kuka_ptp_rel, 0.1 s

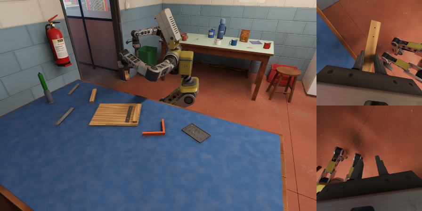R joints 124 38 -111 95 -64 90 18, 447 -179 152, -1 0 -100, 56 -83 0, 36. L joints 131 79 -113 115 -61 77 -29, 392 270 154, 21 -45 -87, -90 -43 0, 27. Torso joints 230. Base. Camera -162 1560 734, 18 -82 -55, -98 -21 -1

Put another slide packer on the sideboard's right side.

R: PTP_REL {A1 -0.09, A2 -0.20, A3 0.11, A4 -0.11, A5 0.05, A6 -0.03, A7 -0.16}
L: PTP_REL {A1 0.16, A2 0.55, A3 0.12, A4 0.38, A5 -0.24, A6 0.24, A7 0.24}
L: GRIP(0.0)
SET_base({forward 23.0, left 0.5, turn_left 3.61})
